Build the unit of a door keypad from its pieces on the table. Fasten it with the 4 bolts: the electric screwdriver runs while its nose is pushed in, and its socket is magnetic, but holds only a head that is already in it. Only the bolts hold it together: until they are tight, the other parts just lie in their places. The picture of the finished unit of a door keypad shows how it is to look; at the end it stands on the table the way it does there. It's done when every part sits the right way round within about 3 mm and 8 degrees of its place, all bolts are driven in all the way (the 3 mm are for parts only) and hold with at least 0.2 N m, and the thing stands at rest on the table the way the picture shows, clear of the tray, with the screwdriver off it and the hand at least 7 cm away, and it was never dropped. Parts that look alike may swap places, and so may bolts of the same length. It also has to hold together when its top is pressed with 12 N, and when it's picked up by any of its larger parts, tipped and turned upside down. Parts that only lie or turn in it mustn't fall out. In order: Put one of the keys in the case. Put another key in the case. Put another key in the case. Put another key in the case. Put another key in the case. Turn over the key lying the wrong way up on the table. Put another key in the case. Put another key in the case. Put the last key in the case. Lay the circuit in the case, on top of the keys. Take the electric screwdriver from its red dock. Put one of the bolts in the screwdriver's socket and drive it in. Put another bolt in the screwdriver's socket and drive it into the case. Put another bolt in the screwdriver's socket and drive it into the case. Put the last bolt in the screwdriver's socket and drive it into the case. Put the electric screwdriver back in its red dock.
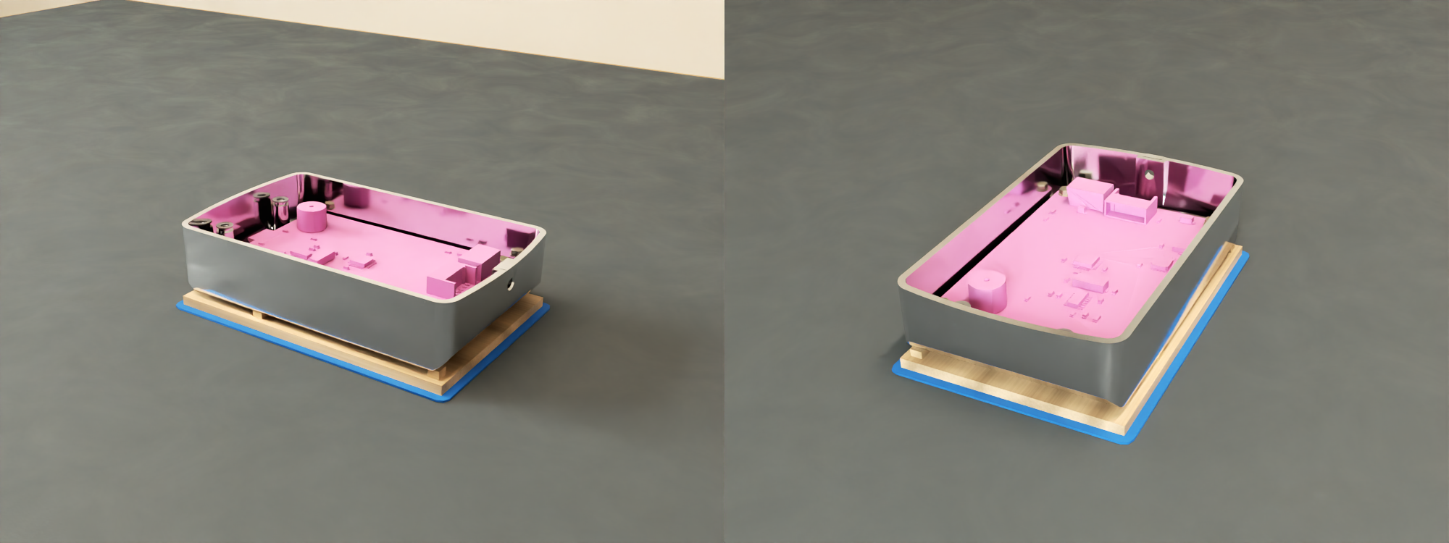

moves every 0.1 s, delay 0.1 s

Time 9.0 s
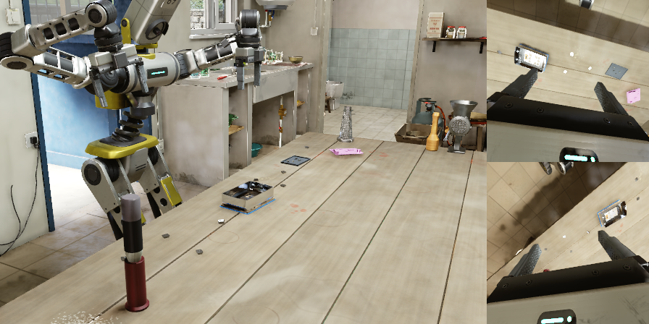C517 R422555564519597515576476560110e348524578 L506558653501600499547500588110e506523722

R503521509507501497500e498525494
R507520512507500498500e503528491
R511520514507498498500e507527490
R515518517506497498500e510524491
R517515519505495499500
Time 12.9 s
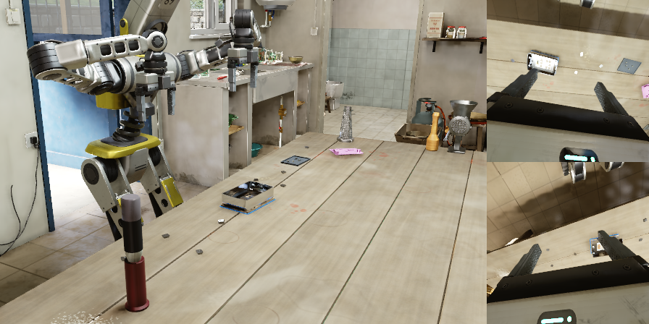C517 R433573596500600500560500580110e372530567 L499558637500600499560500580110e507524710

R484500496500505500500 L491500484500504500500 B500500431
R488500498500504500500 L492500489500504499500 B500500429
R492500499 L494500494 B500500430
B500500434
R503500500 L503500502 B500500441
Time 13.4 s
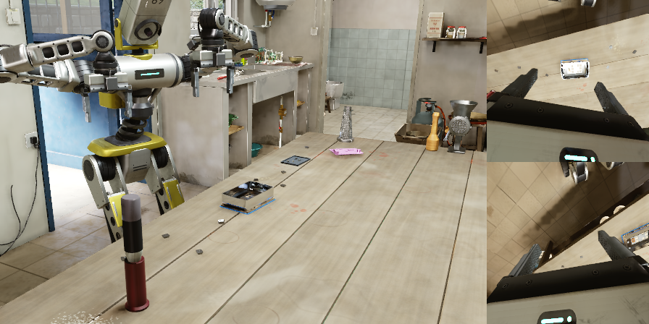C517 R400573590501600500582500557110e333534581 L475558608501600500582499557110e502523675

R508500500500498500500 L507500506500498501500 B500500451
R513500500500496500500e512490495 L512500509500496501500 B500500464
R518500499500495501500 L515500512500495500500 B500500478
R521500499500495500500 L518500514499494500500 B502500492
R521500499500495500500 L518500514500494500500 B511500500
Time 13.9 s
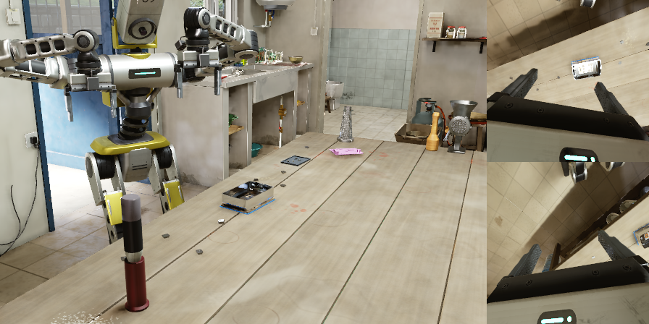C517 R392573591500600500587500550110e320531591 L468558603501600499587500550110e502523662

R517500499500495500500 L515500511500496500500 B525500502
R510501498 L509501505500498500500 B539500500
R504501498500499500500 L504502500 B550500499
R501500499 B556500500
R501500499 L501500500 B556500500
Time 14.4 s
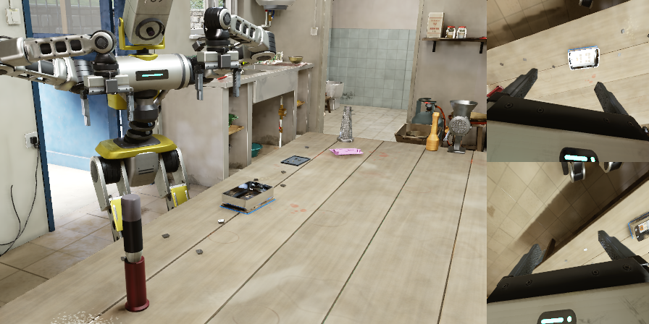C517 R408573575500600500584500555110e335528575 L484558591501600499584500555110e516524654

B551500500
B542500500
L499499501500499500500 B528500500
B513500500
R500499502 L499499503 B502500506
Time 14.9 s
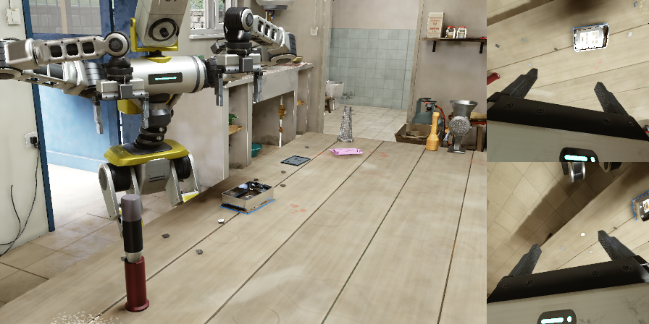C517 R421573555500600500584500555110e349528554 L497558572500600499583500555110e530524633

R505499502500498500500 L503499506500499500500 B498500518
R513500501500496500500 L511500510500497500500 B498500533
R519500501500495500500 L516501514500495500500 B500500546
R521500502500494500500 L516500516500494500500 B501500557
R519500503500495500500e518492498 L513499516500494500500 B501500565
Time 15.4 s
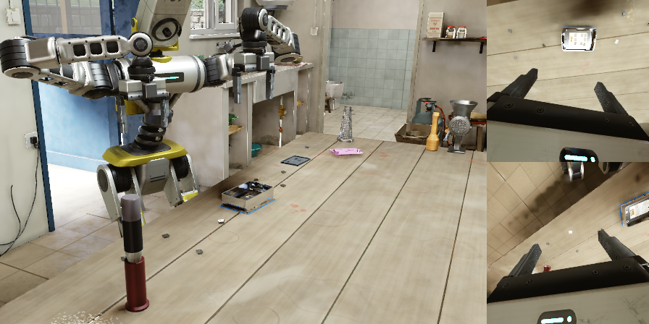C517 R438573557500600500573500568110e364527546 L510558586501600499573500568110e535524647

R515500503500496500500 L510500514500496500500 B500500570
R510499503500497500500 L506500511500497500500 B500500571
R505500502500498500500 L503499506 B500500569
R500501500 L500500500 B501500564
R496500498500501499500 L498500495500501500500 B500500556
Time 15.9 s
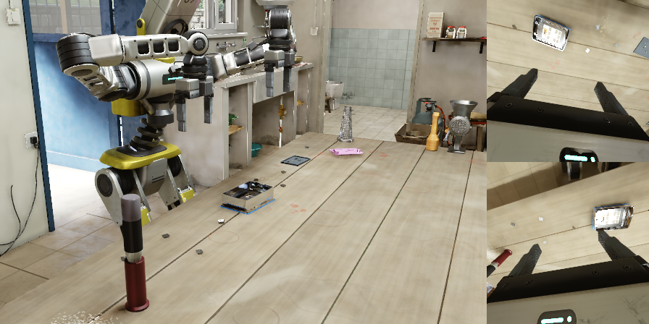C517 R470573567500600500547500588110e403524535 L528558618501600499547500588110e536525684

R491500495500503499500 L496500490500503500500e498496491 B500500544
R487500492500504500500 L494500485500504500500 B500500531
R484500490500505500500 L494500480500505500500 B500500517
R483500489500506500500 L494501478501506500500 B504500505
R483500490500506500500 L493500480500505500500 B516500499
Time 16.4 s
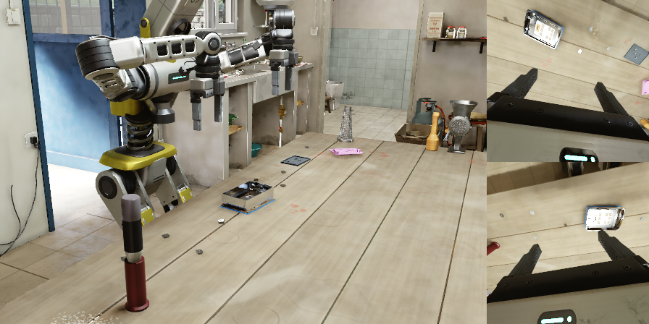C517 R475573570500600500542500591110e415526532 L530558624501600499542500591110e530524694

R489501493500504500500 L496500485500504500500 B529500499
R497501496 L501502491 B534500500
B526500501
L498499500
R497499501
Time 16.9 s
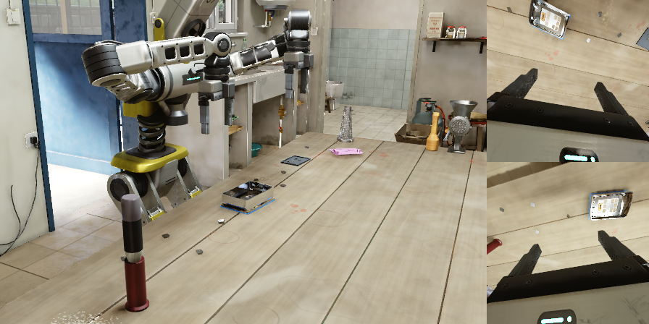C517 R483573561500600500547500589110e420528525 L541558612500600500546500589110e540524682

hold
hold
R501501500
hold
hold
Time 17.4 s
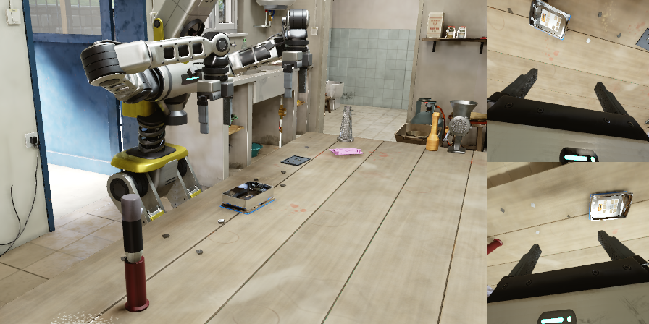C517 R481573562500600500546500589110e420528525 L540558612501600499546500589110e540524682

hold
hold
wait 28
R500503499500501500491 L501502502500499500494
R501516496500506500500 L504510509500496500500e501497512
R502531492500511500486 L507520517500492500488
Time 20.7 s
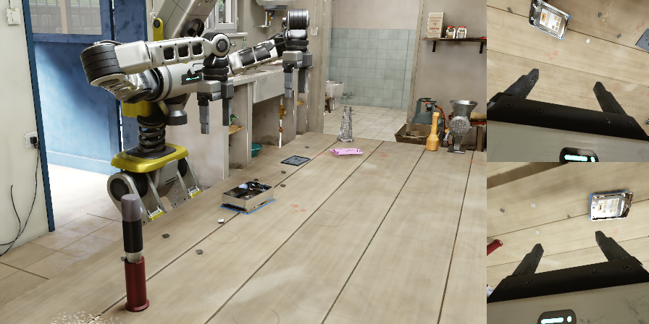C517 R482574561501600500548500588101e420528525 L540559613501600499545500589104e540524682

R502542489500514500500 L510527524500488500500
R502548488500516500487 L512533528500486500490e506514532
R502550488500518500500 L513534530500485500500
R502549487500518500486 L512535530500485500490
R503549486500517499500e501513498 L512535530500486500500
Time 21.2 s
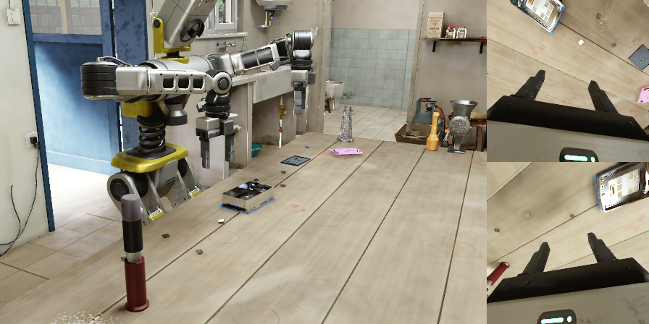C517 R483599555500600500572500570061e419537523 L546575627501600499522500597074e543529697

R503550486500518499486 L513535530500486501490
R502549486499518500500 L513535530500486500500
R502546486499517500491 L513535530500486500490
R503541487500515499500 L513534529500485500500
R503536488500512499493 L513534529500485500491
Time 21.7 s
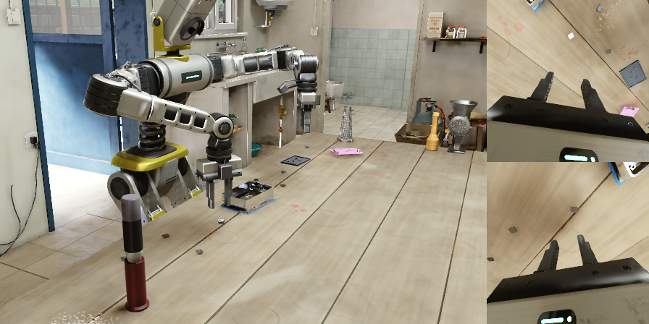C517 R484626548500600500590500543037e421545522 L553594644501600499495501600054e543538714

R502529489500510500500 L512533528500486500500
R502522491500508500500 L511530527500487500495
R501512495 L508524522500490500500
R500504498500502499500 L506517516500493500500
R500500500 L503509508
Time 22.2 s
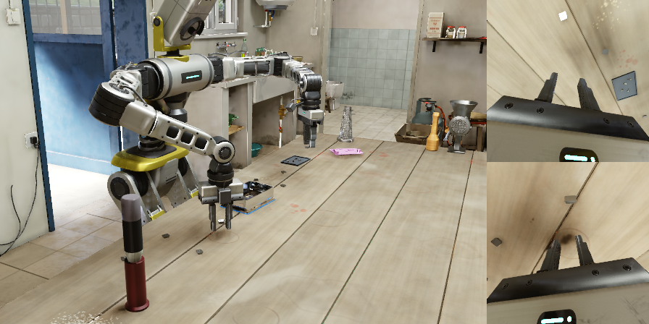C517 R485638543500600500595500530030e424550522 L559610657501600499472501596040e539546726

R500500500500500500500
hold
hold
hold
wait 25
R500499506500501500494
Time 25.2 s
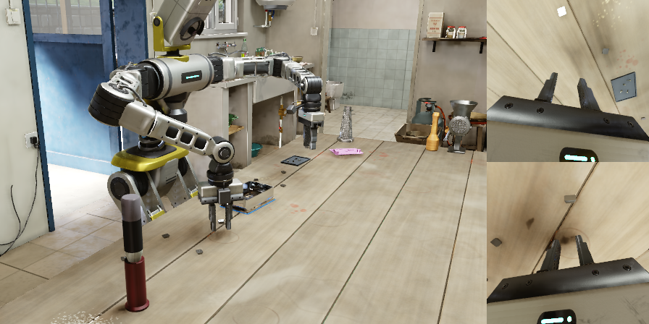C517 R485638543500600500596500529030e424550522 L560611658501600499471501596040e538547727

R500496517500504500500
R499495529500506500490
R498496538500508500500
R498498540500509500495
R498502535500508500500
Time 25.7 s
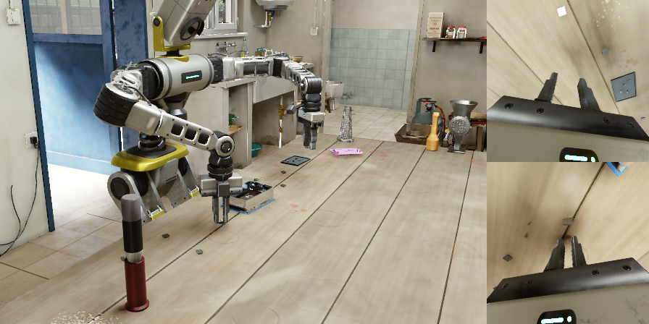C517 R485636555501600500598499521014e427551523 L560611658501600499471501596040e538547727

R498507524500505500500
R499512511
R500514503
R500512500
R500508500
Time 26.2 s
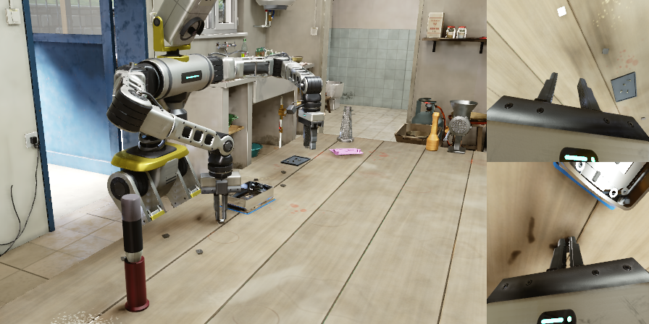C517 R484640565501600499599500513008e434555524 L560611658501600499471501596040e538547727

R500504500
hold
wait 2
R500503500
R500497500
R500492500
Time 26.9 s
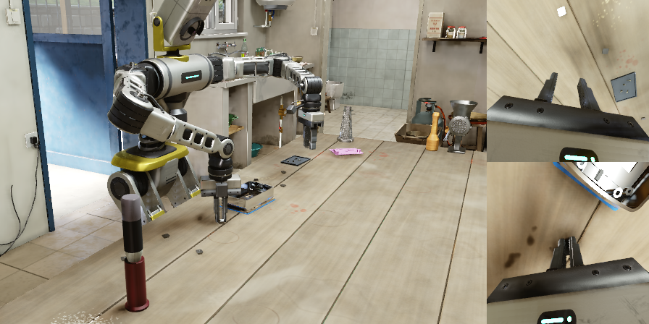C517 R484642565500600500599500513008e434555524 L560612659501600499471501596040e538547727

R501492497e498493499
R501496493
R501499491500501500500
R501500492
R501498494500500500500
